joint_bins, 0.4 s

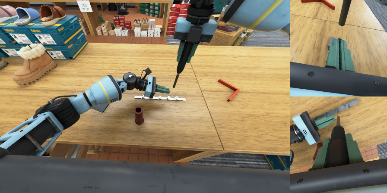R joints 134 25 -85 80 -78 103 67, 560 -129 1041, -2 1 -100, -17 -99 -1, 27. L joints 89 17 -73 70 -46 44 -83, 559 -100 847, -5 -97 -24, -100 6 -2, 2. Torso joints 365. Base. Camera 204 3 1258, 60 3 -80, 5 -100 0

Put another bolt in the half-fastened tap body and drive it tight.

128 128 128 128 128 128 128 0 126 119 130 121 130 126 128 0 128 128 128 128
